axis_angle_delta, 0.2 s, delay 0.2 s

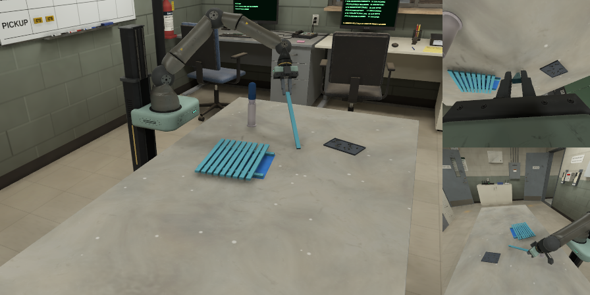R 631 146 171, 27 -47 -84, 86 51 0, 17. Base. Camera 1150 -1594 725, -41 81 -42, 90 44 -2

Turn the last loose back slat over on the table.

position: -2.0 3.2 -8.0; rotation: 0.87 0.49 0.00 17.7; gripper: 1.3
